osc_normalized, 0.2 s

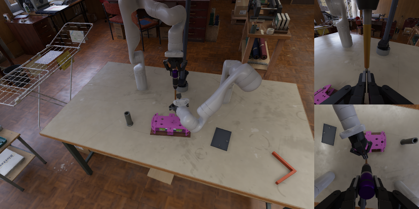R 303 26 1124, 1 -1 -100, 15 -99 1, 31. L 323 36 901, -79 -45 -41, -49 87 0, 2. Camera 1136 250 1712, -66 -28 -69, -32 94 -8

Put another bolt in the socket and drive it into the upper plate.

[-0.001, -0.001, -0.038, 0.000, 0.000, 0.000, 0.66, 0.000, 0.000, 0.000, 0.000, 0.000, 0.000, 0.97]
